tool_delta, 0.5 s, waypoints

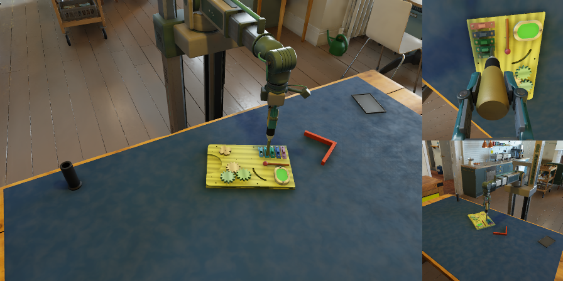R 205 678 843, 1 100 1, -7 1 -100, 34. Base. Camera 872, 0 67 74, 100 0 0

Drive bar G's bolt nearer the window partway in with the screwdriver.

R500500506500500493490 B500499500
